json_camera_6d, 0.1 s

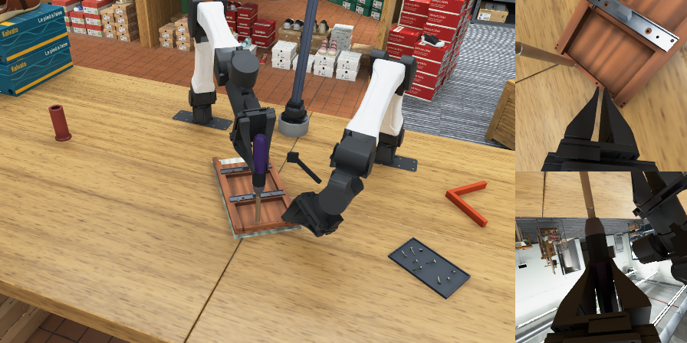R 3 -10 921, 29 85 -44, 94 -18 28, 28. L 69 105 1019, -57 63 52, 66 -3 75, 8. Camera 725, 3 -81 -59
{"right": {"position": [0.003, -0.010, 0.921], "rotation": [-0.165, 0.494, 0.854, 0.943, -0.175, 0.283], "gripper": 0.028}, "left": {"position": [0.069, 0.105, 1.019], "rotation": [-0.488, -0.772, 0.407, 0.663, -0.026, 0.748], "gripper": 0.008}}

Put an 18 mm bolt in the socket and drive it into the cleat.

{"right": {"position": [0.003, -0.009, 0.922], "rotation": [-0.164, 0.495, 0.853, 0.943, -0.175, 0.283], "gripper": 0.018}, "left": {"position": [0.068, 0.105, 1.019], "rotation": [-0.488, -0.773, 0.405, 0.663, -0.026, 0.748], "gripper": 0.009}}
